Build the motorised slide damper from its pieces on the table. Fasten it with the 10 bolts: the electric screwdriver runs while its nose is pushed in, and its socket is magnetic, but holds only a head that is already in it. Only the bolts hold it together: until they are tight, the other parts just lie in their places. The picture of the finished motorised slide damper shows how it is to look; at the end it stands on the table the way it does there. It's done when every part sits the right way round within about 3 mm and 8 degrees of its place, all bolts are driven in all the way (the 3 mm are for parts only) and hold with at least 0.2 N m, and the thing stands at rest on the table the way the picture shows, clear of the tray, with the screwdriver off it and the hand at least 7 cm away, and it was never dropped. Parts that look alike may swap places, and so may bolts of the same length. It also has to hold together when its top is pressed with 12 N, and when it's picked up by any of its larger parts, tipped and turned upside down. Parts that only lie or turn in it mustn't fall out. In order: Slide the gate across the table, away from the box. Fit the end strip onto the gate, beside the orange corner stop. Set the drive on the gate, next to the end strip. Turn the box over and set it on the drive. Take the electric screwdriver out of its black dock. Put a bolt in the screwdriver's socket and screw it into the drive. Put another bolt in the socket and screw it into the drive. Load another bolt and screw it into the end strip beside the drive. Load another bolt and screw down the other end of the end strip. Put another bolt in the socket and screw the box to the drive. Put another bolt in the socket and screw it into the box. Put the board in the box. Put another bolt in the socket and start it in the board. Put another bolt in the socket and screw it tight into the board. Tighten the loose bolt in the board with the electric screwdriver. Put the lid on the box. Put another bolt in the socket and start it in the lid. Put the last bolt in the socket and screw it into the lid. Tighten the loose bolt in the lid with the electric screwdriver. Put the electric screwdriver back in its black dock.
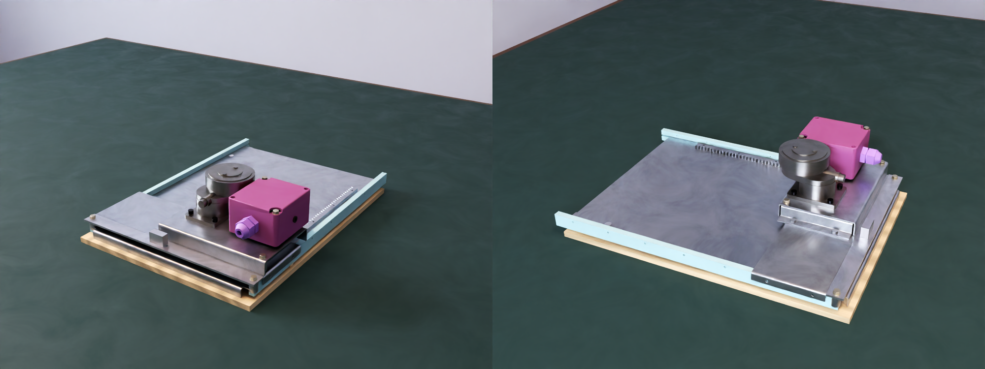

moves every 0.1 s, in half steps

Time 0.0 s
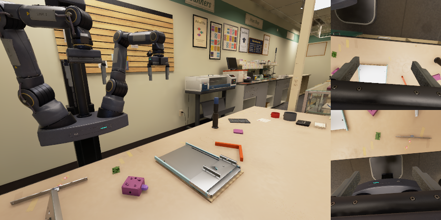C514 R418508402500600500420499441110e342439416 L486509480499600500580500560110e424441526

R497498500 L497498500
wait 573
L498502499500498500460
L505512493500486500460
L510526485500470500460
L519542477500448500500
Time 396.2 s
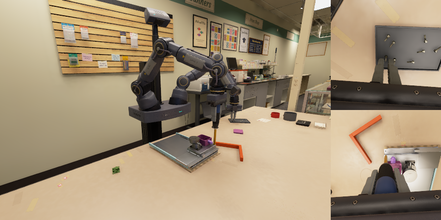C514 R554557425500600500426500433032e494466463 L630597538498600497596501473008e604475579

L506492516500530500500
L510494524500548500500
L512498531500560500500e504518542
L509502529500556500500
L507504522500540500500
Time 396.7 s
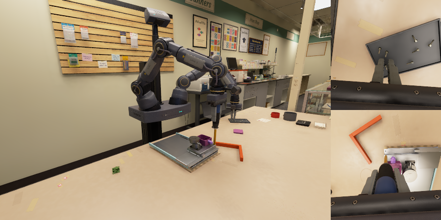C514 R554557425500600500426500433032e494466463 L633596545497600497578501437008e605478587

L503502510500522500500
L499500504
hold
hold
hold
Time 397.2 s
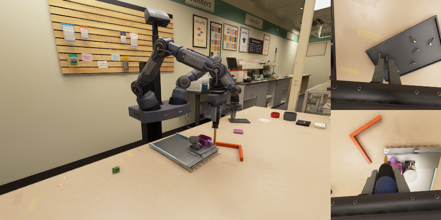C514 R554557425500600500426500433032e494466463 L633597546496600498571501430008e605479589

hold
hold
hold
hold
hold
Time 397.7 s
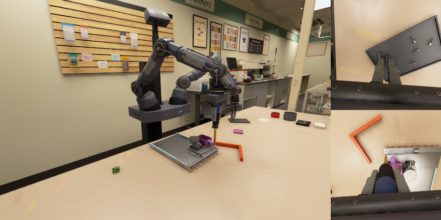C514 R554557425500600500426500433032e494466463 L633597546496600498571501430008e605479589

hold
hold
hold
hold
hold
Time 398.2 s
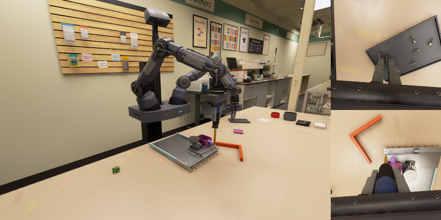C514 R554557425500600500426500433032e494466463 L633597546496600498571501430008e605479589

hold
hold
hold
hold
hold
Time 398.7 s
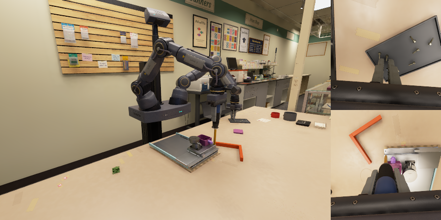C514 R554557425500600500426500433032e494466463 L633597546496600498571501430008e605479589

hold
hold
hold
hold
hold
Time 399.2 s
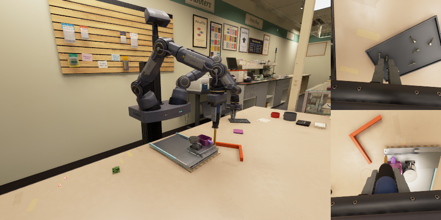C514 R554557425500600500426500433032e494466463 L633597546496600498571501430008e605479589

hold
hold
L498500499
L500504497
L500506497
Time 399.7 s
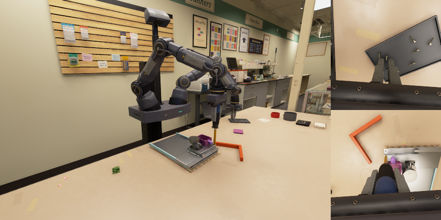C514 R554557425500600500426500433032e494466463 L633597546496600498571501430008e605479588

L500506500
L499506502
L497506500
L496504499
L496504499
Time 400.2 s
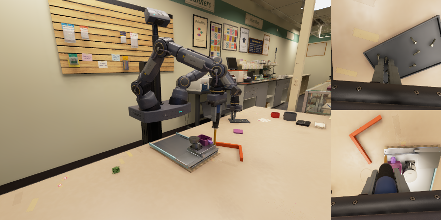C514 R554557425500600500426500433032e494466463 L633599545496600498571501430008e606480588

hold
R497498500 L497498500
hold
hold
hold
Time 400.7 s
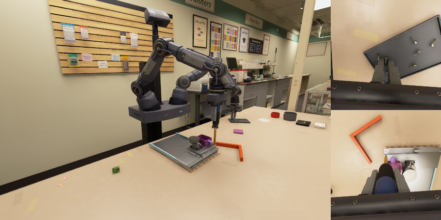C514 R554557425500600500426500433032e494465464 L633599545496600498571501430008e606480588

hold
hold
hold
hold
hold
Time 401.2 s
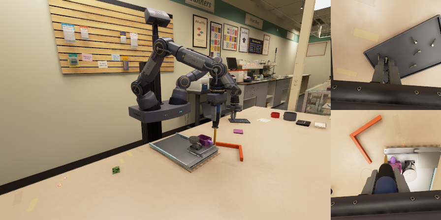C514 R554557425500600500426500433032e494465464 L633599546496600498571501430008e606480588

hold
hold
hold
hold
hold
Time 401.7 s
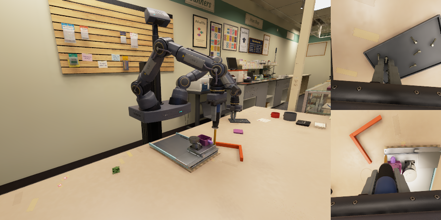C514 R554557425500600500426500433032e494465464 L633599545496600498571501430008e606480588

hold
hold
hold
hold
hold
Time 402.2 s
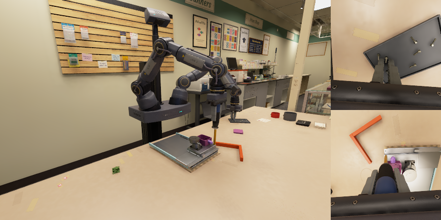C514 R554557425500600500426500433032e494465464 L633599545496600498571501430008e606480588

hold
hold
hold
hold
hold
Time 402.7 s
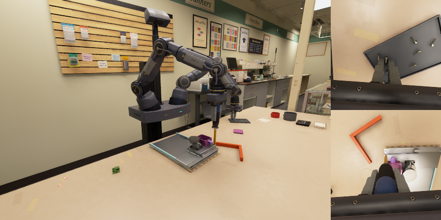C514 R554557425500600500426500433032e494465464 L633599546496600498571501430008e606480588

hold
hold
hold
hold
hold
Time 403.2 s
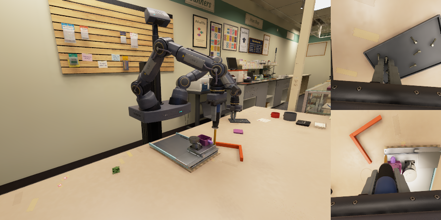C514 R554557425500600500426500433032e494465464 L633599546496600498571501430008e606480588

hold
hold
hold
hold
hold
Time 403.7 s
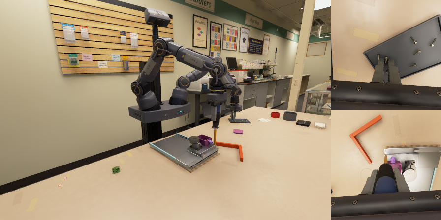C514 R554557425500600500426500433032e494465464 L633599545496600498571501430008e606480588

hold
hold
hold
hold
hold
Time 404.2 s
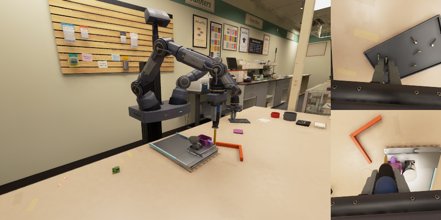C514 R554557425500600500426500433032e494465464 L633599545496600498571501430008e606480588

hold
hold
hold
hold
hold
